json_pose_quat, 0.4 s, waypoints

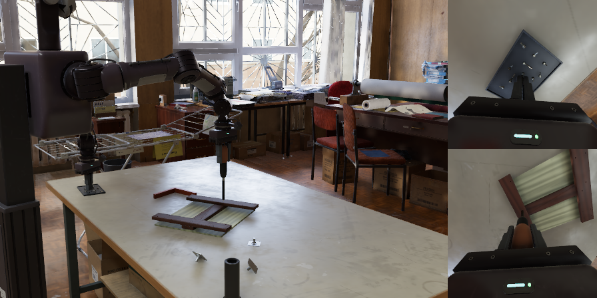R 628 -222 205, 0 0 -100, -100 0 0, 35. L 377 390 15, 0 0 -100, -97 -24 0, 2. Base. Camera -688 -1566 651, 68 70 -21, 71 -70 0
{"right": {"position": [0.628, -0.222, 0.205], "rotation": [0.001, -0.708, 0.706, -0.002], "gripper": 0.035}, "left": {"position": [0.377, 0.390, 0.015], "rotation": [0.002, -0.787, 0.617, 0.002], "gripper": 0.002}, "base": [0.000, 0.000, 0.000]}

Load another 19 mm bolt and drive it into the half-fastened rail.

{"right": {"position": [0.629, -0.221, 0.196], "rotation": [0.003, -0.708, 0.706, -0.002], "gripper": 0.000}, "left": {"position": [0.376, 0.391, 0.015], "gripper": 0.000}}
